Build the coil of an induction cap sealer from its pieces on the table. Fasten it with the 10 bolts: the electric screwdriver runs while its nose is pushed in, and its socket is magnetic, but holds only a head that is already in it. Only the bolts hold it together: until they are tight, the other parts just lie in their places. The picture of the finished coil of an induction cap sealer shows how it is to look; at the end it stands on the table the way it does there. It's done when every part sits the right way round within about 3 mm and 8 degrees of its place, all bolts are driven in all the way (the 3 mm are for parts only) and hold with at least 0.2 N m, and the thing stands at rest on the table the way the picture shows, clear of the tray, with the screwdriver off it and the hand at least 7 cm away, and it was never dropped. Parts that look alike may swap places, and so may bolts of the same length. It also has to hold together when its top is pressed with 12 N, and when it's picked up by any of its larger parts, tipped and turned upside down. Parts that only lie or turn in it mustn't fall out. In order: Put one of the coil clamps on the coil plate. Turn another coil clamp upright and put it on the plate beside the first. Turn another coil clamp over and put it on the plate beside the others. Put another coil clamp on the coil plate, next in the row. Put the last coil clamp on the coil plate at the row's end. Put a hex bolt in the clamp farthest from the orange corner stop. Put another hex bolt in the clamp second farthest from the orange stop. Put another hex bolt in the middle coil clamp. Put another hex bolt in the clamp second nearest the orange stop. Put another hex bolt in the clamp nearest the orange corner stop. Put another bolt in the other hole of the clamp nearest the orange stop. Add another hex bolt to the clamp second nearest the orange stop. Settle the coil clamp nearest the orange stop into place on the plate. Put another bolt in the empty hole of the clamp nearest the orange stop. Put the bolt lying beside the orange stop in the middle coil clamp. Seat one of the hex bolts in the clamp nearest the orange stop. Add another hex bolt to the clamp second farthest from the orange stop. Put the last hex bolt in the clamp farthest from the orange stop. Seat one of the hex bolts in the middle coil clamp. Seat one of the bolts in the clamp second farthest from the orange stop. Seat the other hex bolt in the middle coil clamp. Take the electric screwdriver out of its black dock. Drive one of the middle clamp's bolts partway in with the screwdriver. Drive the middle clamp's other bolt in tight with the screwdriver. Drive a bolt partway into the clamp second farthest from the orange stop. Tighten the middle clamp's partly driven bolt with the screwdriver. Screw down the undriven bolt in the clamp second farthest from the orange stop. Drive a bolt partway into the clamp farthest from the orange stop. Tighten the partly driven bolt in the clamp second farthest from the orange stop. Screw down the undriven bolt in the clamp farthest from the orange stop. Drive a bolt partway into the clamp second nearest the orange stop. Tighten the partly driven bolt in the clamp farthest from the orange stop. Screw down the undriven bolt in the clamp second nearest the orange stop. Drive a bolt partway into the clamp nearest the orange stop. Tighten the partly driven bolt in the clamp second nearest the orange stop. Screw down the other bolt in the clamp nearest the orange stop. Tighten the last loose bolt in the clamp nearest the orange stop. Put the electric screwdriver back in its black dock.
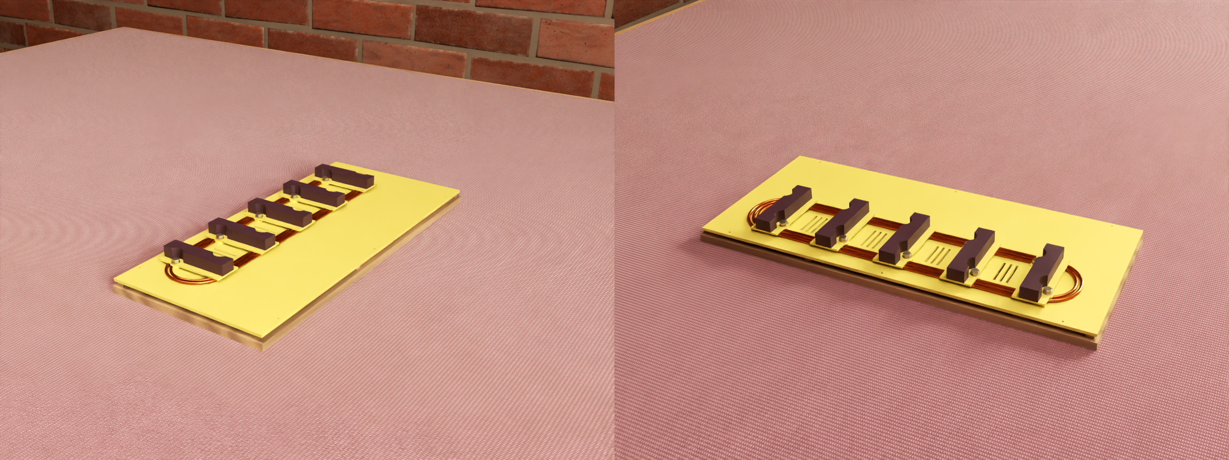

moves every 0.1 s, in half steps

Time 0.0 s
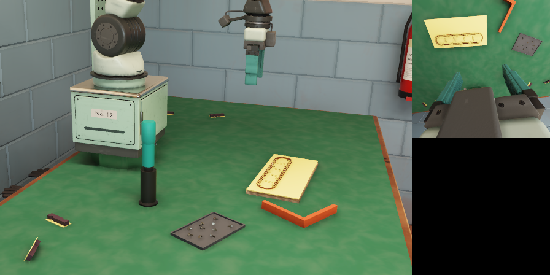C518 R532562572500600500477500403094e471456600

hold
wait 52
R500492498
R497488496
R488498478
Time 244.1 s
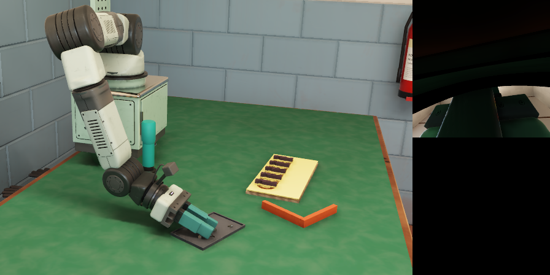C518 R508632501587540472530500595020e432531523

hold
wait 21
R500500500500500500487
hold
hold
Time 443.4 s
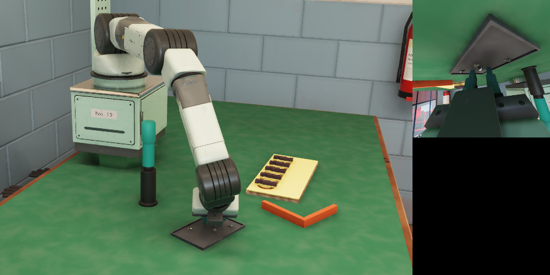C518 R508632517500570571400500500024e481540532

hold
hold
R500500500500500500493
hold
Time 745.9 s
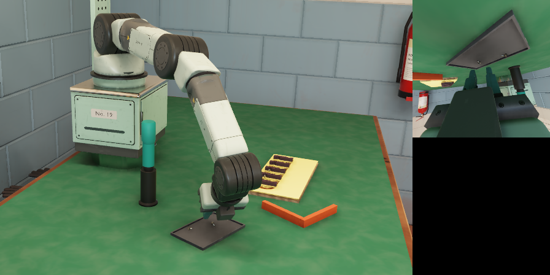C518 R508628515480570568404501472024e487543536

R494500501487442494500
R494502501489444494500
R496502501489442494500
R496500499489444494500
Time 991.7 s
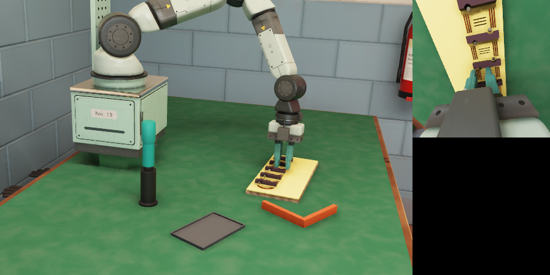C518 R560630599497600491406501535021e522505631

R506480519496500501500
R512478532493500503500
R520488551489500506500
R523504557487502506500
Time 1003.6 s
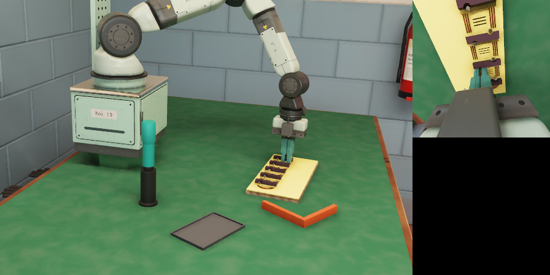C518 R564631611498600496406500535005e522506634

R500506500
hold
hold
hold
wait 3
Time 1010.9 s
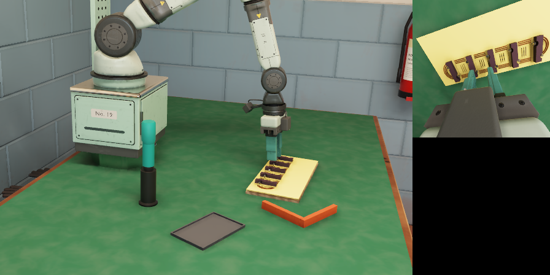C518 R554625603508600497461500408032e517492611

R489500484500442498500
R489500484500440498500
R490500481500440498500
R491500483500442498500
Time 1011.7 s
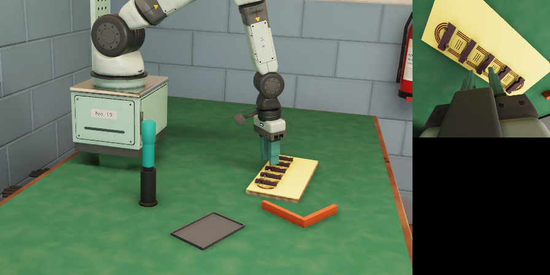C518 R550626596510599506548500412032e513492590

R493502485502442498500
R495502487502440498500
R497502486502442498500
R497504486502444500500
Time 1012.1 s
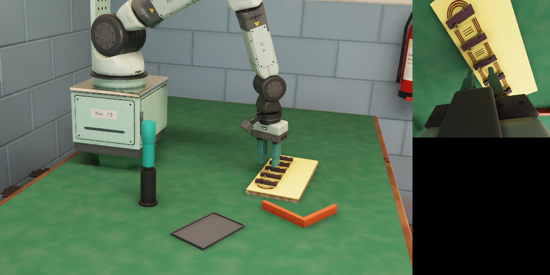C518 R549626594508599510578500437032e510495578

R495508485502446500500
R494514487500458500500
R499514492500478500500
R500510498
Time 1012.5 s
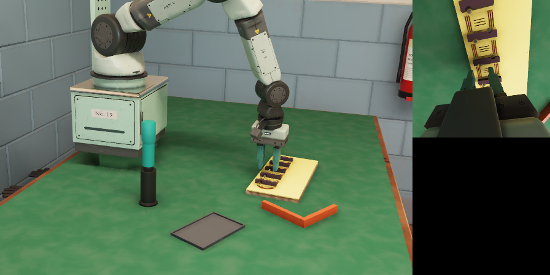C518 R548628591505599513593500464032e508499569

hold
hold
R500500500500500500500
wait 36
R500500500500500500493
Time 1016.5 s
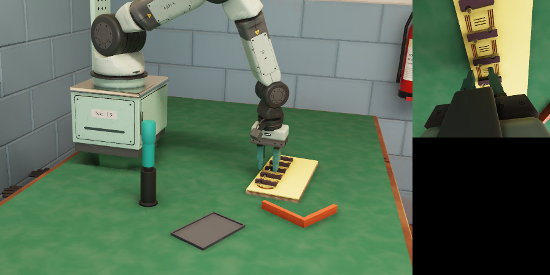C518 R548629591505599513593500464032e508500569

R500498500493500503500
R502496502481500508493
R507492503469500510493
R506490501462500513493
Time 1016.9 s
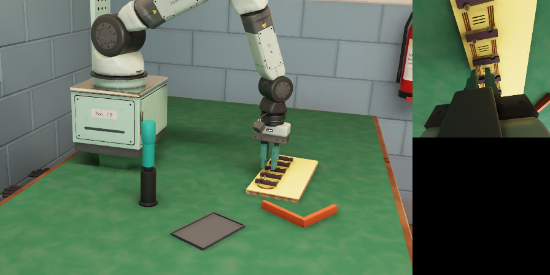C518 R549628591499600497593500464015e513497581

R506494501462500513493
R502502500468500512495
R502506500481500508496
R502506500493500503500
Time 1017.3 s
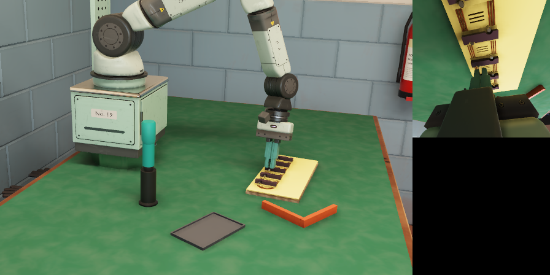C518 R549628591491597478593500464005e519498598

R500506500498500500497
hold
R500500500
hold
R500500500
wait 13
R502502502
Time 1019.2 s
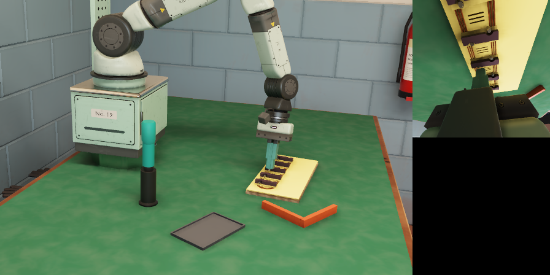C518 R549629591491597478593500464000e519498599

R502504502
hold
hold
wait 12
R500502500
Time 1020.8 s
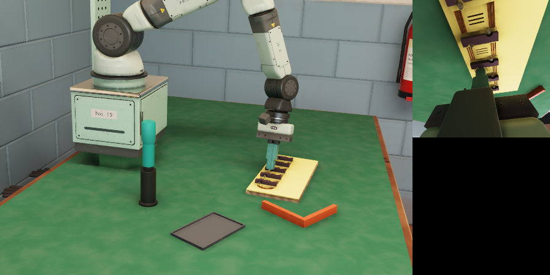C518 R550629591491597478593500464000e519499599

R500504500
R500504500
hold
hold
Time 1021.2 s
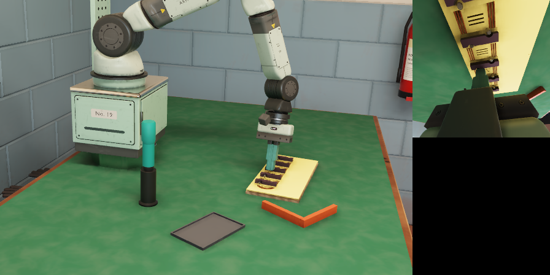C518 R550630592491597478593500464000e520499599

hold
hold
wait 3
R500502498
hold
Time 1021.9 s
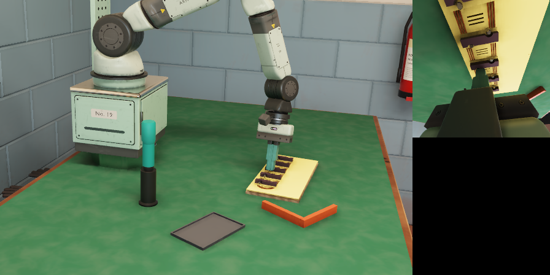C518 R550630591492597478593500464000e520499599

R497502496
hold
hold
hold
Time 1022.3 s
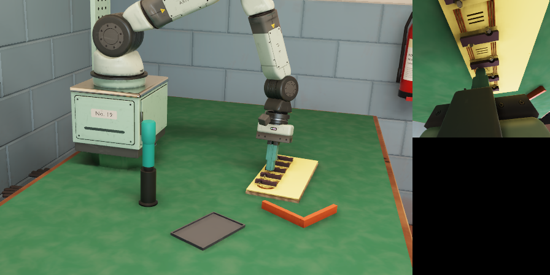C518 R550630591492597478593500464000e520499599

R500500498
R500498498
R500496500
R500494500
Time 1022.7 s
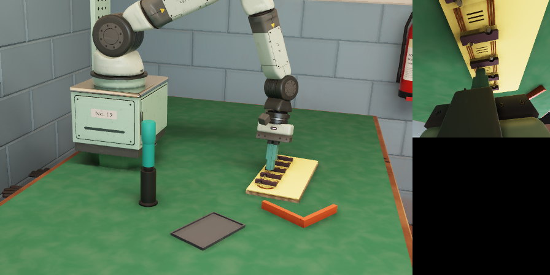C518 R549629591491597478593500464000e519499599

R498494500
R498494500
R496496501500500500525
R494498501
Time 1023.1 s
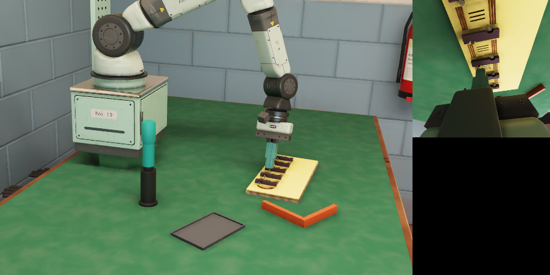C518 R549628591491597478593500464000e519498599

R494498503
hold
hold
hold
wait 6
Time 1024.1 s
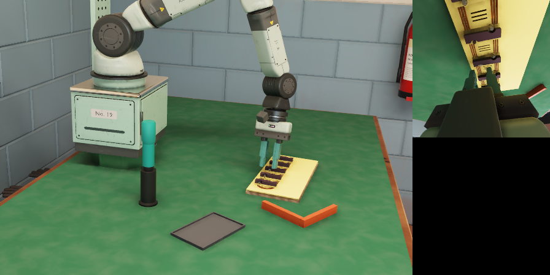C518 R548628591491597478593500464025e519497599

Re501498518
hold
hold
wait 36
R500500500500500500496
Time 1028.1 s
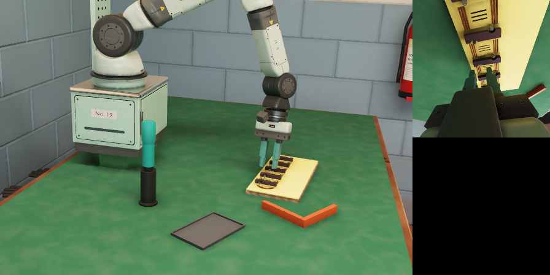C518 R548628591491597478593500464025e519497602

R500502500504500497500
R500504500509500496500
R500506500513500495500
R502506500513500495500
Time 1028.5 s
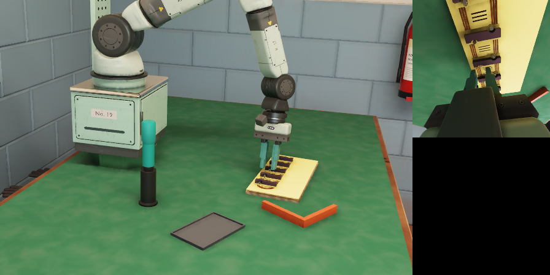C518 R548629591494599485593500464021e518497598

R502506502513500495500
R500506500513500495500
R500506500513500495500
R500504500513500495500
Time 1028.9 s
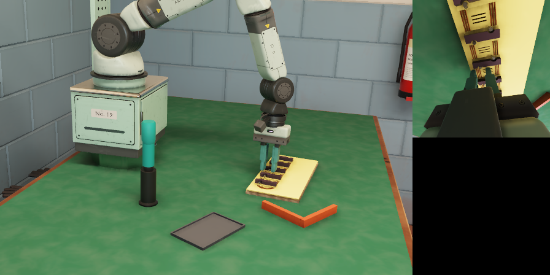C518 R548630591497600495593500464021e516497590

R500504502513500494500
R500506502513500494500
R500504500509500496500
hold
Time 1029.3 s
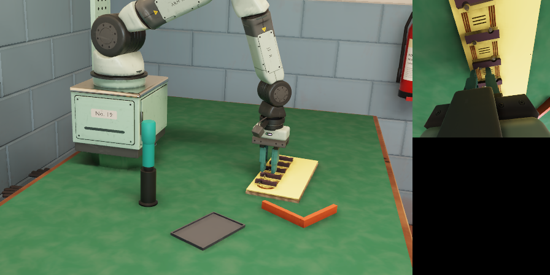C518 R549631592501600502593500464021e514498582

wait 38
R500500502
hold
hold
hold
hold
hold
hold
hold
hold
hold
hold
hold
hold
hold
R500500500500500500486
hold
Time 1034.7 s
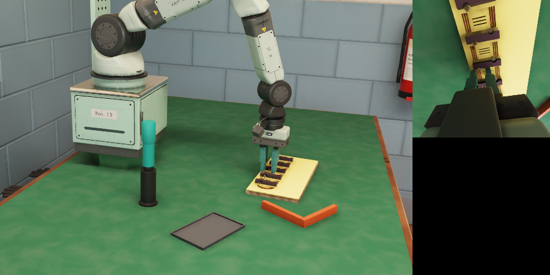C518 R549631592501600502593500464021e514498582

hold
hold
hold
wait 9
R500498500
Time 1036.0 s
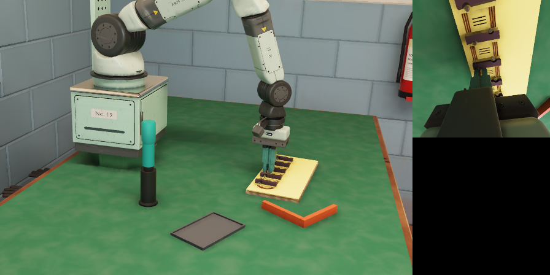C518 R549631592501600502593500464005e514498582

hold
R500496500
R500498500
hold
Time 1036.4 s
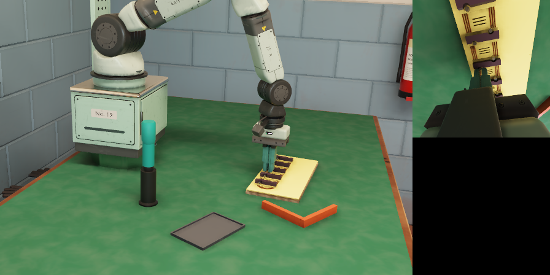C518 R549630592501600502593500464005e514498582

hold
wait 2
R500500500502500500500
R500500500506500499500
R500502500511500496500
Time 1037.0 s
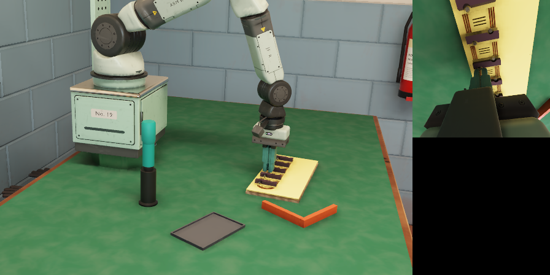C518 R549630592502600505593500464005e513498580

R500502498515500493500
R500500498513500494500
R500500500509500496500
hold
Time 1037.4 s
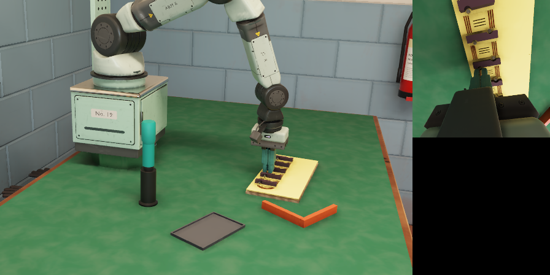C518 R549631592506599514593500464005e509500571

hold
hold
hold
hold
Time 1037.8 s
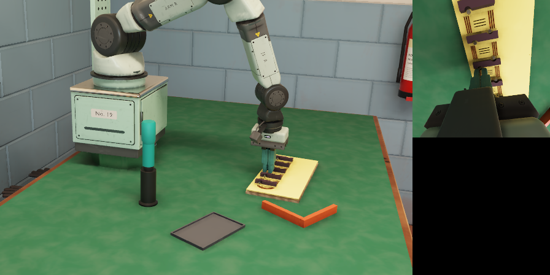C518 R549631592505599514593500464005e509500571

hold
hold
hold
hold
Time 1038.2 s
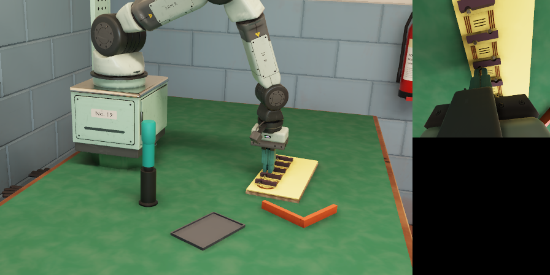C518 R549631592505599514593500464005e509500571

hold
hold
hold
hold
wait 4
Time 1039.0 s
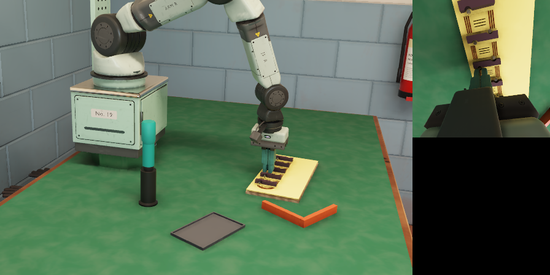C518 R549631592505599514593500464005e509500571

R500500500500498500500
R500502498502496498500
hold
hold
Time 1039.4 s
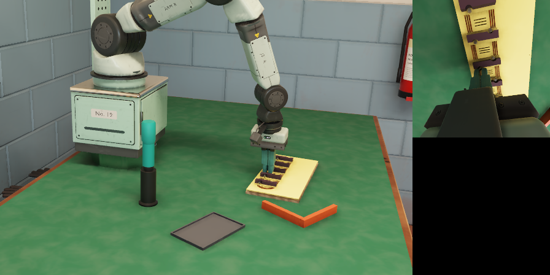C518 R549631591506599514594499466005e509501570

hold
hold
hold
hold
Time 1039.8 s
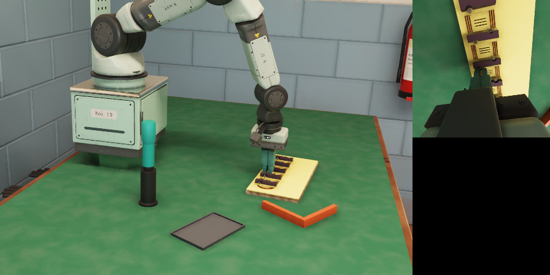C518 R549631591506599514594499466005e509501570

hold
hold
hold
hold
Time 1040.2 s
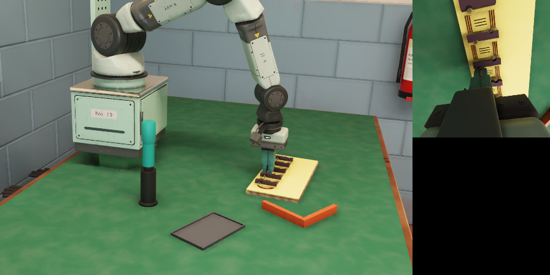C518 R549631591506599514594499466005e509501570

hold
hold
hold
hold
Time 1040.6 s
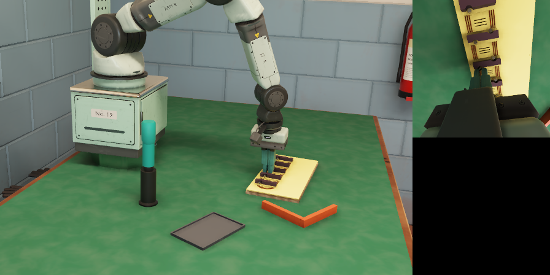C518 R549631591506599514594499466005e509501570

R500500500500500500496
R500502500
R500504500
R500504500500500500509
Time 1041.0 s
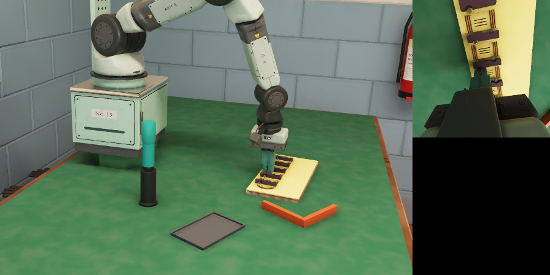C518 R549631592506599515594499466005e509501570

hold
hold
R500500500500500500509
R500500500500500500509
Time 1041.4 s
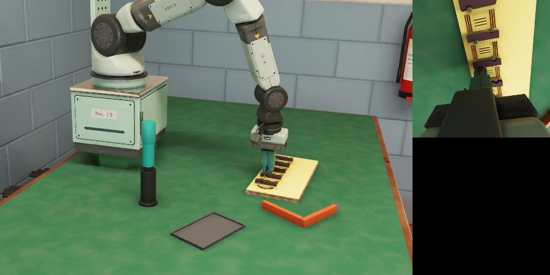C518 R549631591506599515594499466005e509501570

hold
hold
hold
hold
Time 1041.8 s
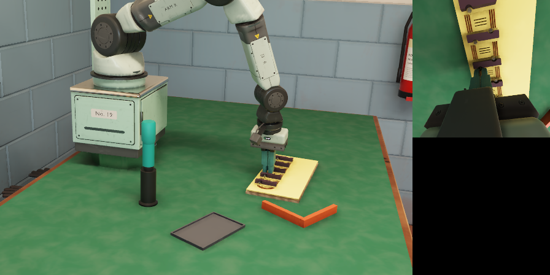C518 R549631592506599515594499466005e509501570

hold
hold
hold
hold
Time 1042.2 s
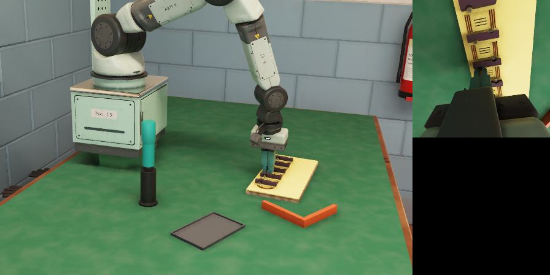C518 R549631592506599515594499466005e509501570

hold
hold
hold
hold
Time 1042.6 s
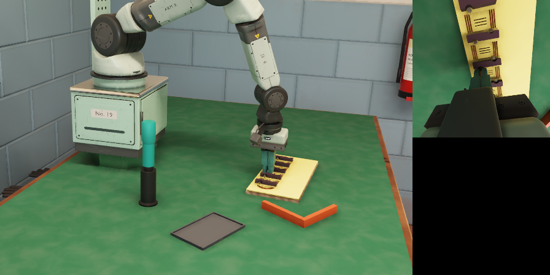C518 R549631592506599515594499466005e509501570

hold
R500500500500500500516
hold
hold
